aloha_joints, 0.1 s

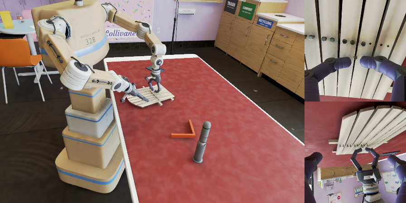R joints 71 40 -107 106 -15 -8 -9, 392 -58 106, 24 72 -65, -87 45 19, 110, tips 0 -64 146, 0 63 147. L joints 75 5 -100 54 -71 -6 105, 438 146 21, 0 1 -100, -82 57 1, 12, tips 0 15 130, 0 -14 131. Torso joints 529. Base. Camera 693 -1058 758, -18 81 -56, 97 25 6
[1.303, 0.089, -1.754, 0.946, -1.241, -0.111, 1.826, 0.10, 0.000, 0.015, 0.130, 0.000, -0.014, 0.131, 1.237, 0.697, -1.867, 1.842, -0.260, -0.141, -0.156, 0.87, 0.000, -0.064, 0.146, 0.000, 0.063, 0.147, 0.529, 0.000, 0.000, 0.000]

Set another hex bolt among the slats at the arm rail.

[1.290, 0.080, -1.761, 0.923, -1.224, -0.113, 1.812, 0.09, 0.000, 0.014, 0.130, 0.000, -0.013, 0.130, 1.237, 0.697, -1.867, 1.842, -0.259, -0.140, -0.157, 0.87, 0.000, -0.064, 0.146, 0.000, 0.063, 0.147, 0.529, 0.000, 0.000, 0.000]
